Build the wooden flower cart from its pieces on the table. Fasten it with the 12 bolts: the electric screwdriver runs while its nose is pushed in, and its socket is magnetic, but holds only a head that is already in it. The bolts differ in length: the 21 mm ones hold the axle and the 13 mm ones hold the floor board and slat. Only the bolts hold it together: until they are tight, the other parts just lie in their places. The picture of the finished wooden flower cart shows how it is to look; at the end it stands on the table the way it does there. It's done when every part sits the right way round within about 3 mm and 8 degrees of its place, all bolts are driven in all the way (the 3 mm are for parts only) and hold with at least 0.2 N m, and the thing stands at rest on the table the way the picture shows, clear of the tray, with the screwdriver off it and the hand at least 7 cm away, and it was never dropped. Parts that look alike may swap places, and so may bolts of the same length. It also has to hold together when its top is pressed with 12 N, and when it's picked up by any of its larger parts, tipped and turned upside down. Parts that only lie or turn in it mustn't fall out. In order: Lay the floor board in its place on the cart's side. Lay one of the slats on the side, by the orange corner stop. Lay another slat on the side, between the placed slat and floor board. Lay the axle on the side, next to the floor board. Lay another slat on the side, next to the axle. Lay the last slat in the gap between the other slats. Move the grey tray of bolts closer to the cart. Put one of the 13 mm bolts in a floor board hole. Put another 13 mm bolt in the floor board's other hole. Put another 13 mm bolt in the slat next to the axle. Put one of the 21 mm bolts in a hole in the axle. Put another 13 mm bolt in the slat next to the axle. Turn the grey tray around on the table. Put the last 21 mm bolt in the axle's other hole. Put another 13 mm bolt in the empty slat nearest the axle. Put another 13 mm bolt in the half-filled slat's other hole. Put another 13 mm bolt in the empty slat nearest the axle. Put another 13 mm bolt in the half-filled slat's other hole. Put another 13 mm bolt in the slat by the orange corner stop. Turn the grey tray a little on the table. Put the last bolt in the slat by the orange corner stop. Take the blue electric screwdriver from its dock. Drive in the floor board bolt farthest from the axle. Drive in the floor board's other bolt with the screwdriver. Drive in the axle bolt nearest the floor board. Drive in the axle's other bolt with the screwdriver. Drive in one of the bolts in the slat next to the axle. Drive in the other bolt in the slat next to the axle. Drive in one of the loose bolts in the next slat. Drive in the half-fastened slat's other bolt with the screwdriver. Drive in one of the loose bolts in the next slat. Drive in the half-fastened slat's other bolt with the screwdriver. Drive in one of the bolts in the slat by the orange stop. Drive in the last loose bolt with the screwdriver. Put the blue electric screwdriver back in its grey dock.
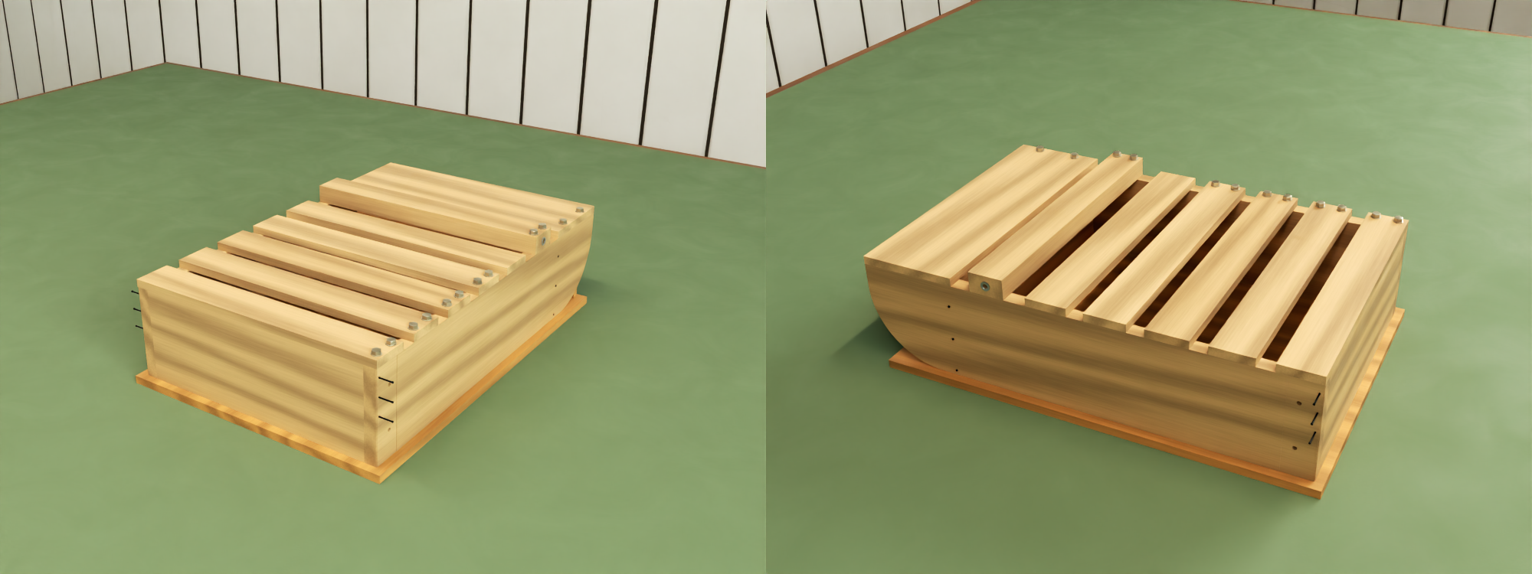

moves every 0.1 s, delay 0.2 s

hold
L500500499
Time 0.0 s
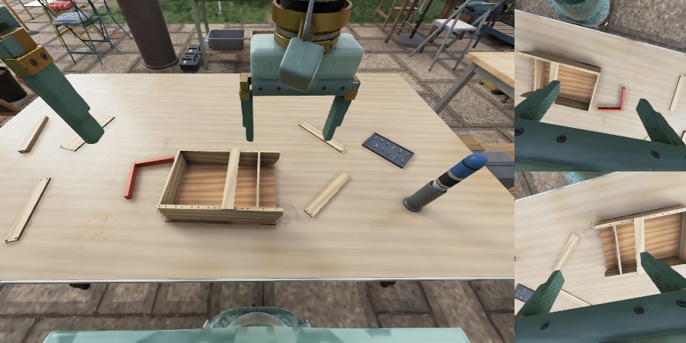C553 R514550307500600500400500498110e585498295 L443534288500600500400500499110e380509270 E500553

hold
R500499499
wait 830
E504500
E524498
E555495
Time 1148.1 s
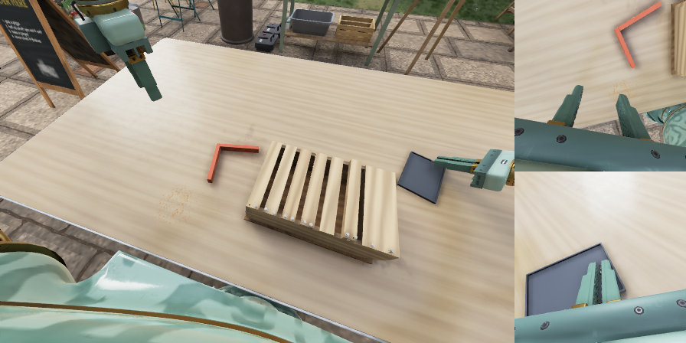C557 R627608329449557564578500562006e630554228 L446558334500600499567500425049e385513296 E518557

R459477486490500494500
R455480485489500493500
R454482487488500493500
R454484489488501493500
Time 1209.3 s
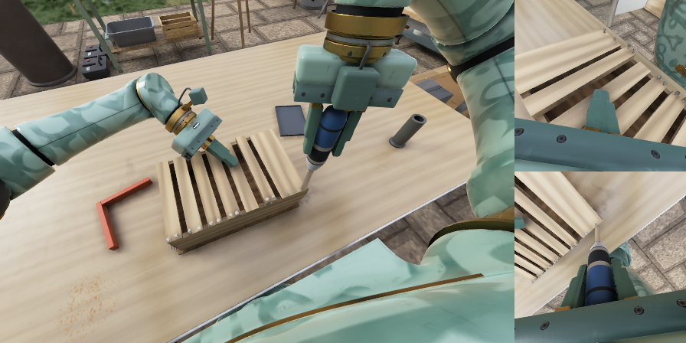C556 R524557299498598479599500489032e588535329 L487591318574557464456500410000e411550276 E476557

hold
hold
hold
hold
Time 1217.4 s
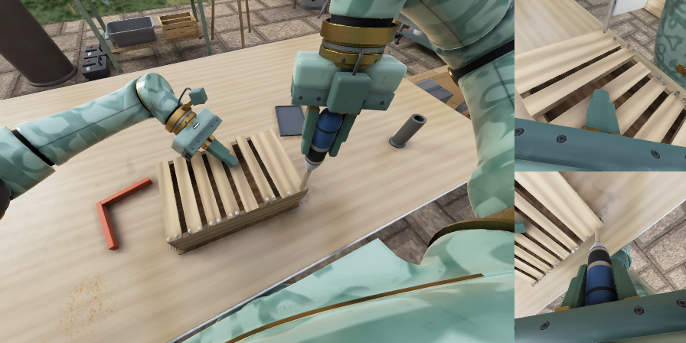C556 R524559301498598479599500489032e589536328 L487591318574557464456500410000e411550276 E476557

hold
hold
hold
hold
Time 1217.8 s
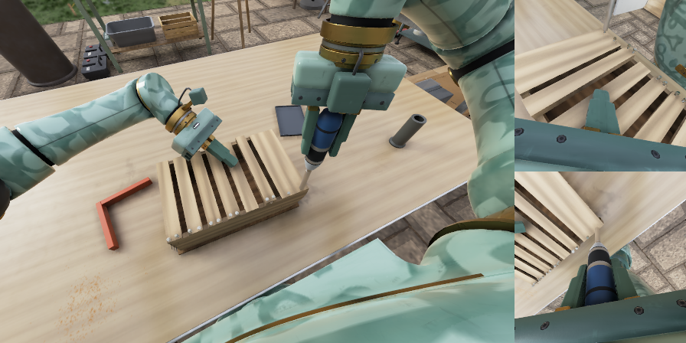C556 R524559301498598479599500489032e589536328 L487591318574557464456500410000e411550276 E476557

hold
hold
hold
hold
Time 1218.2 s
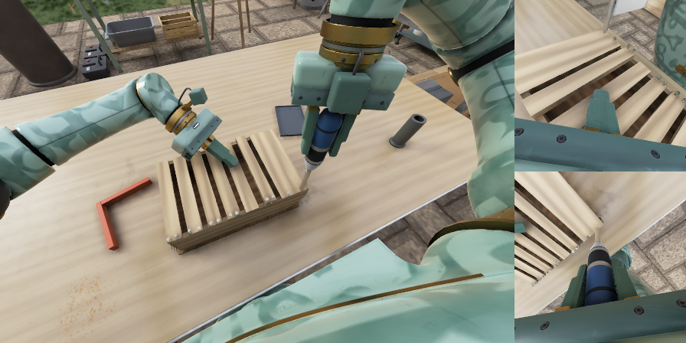C556 R524559301498598479599500489032e589536328 L487591318574557464456500410000e411550276 E476557

hold
hold
hold
hold
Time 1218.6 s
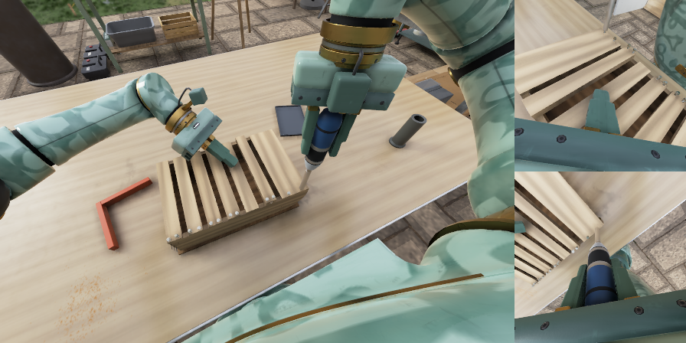C556 R524559301498598479599500489032e589536328 L487591318574557464456500410000e411550276 E476557

hold
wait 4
R500500500
R500501500
R500503500
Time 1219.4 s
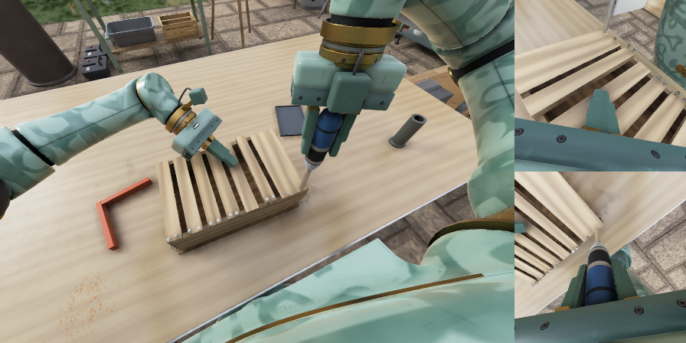C556 R524559301498598479599500489032e589536328 L487591318574557464456500410000e411550276 E476557

R500504500
R500504500 L500505500
hold
R500503500
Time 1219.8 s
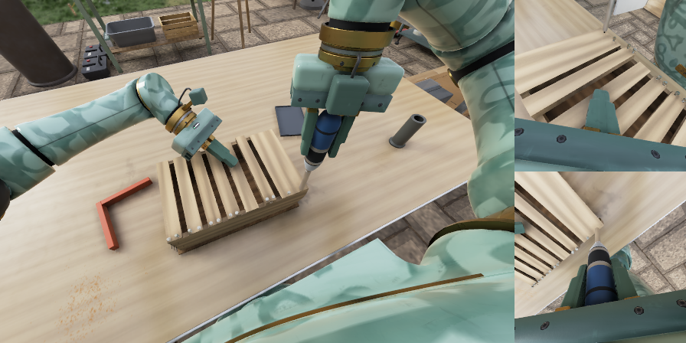C556 R524560301498598479599500489032e589536328 L487591318574557464456500410000e411550276 E476557

hold
R500503500
R500504500
hold
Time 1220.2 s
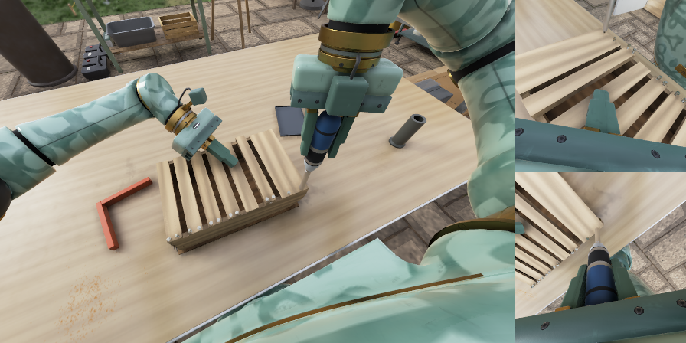C556 R524560301498598479599500489032e589536328 L487591318574557464456500410000e411550276 E476557

hold
hold
hold
R500503500
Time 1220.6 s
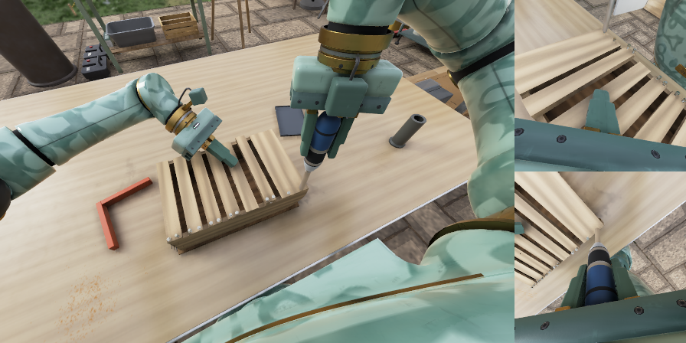C556 R524560301498598479599500489032e589536328 L487591318574557464456500410000e411550276 E476557

R500504500
hold
hold
hold
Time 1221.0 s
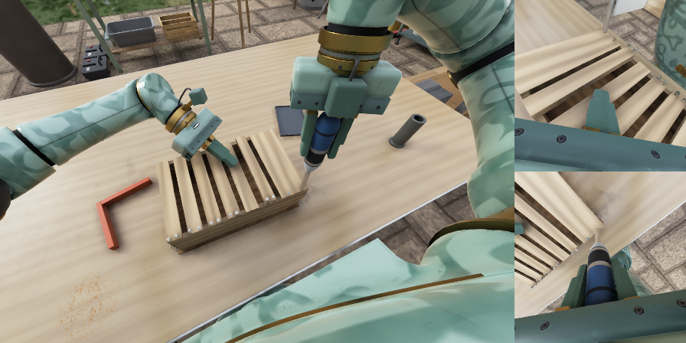C556 R524561301498598479599500489032e589536328 L487591318574557464456500410000e411550276 E476557

hold
R500504500
hold
hold
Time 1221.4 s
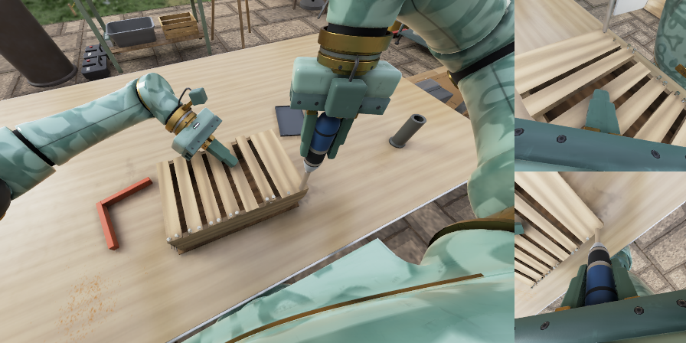C556 R524561301498598479599500489032e589537328 L487591318574557464456500410000e411550276 E476557

hold
hold
hold
R500504500
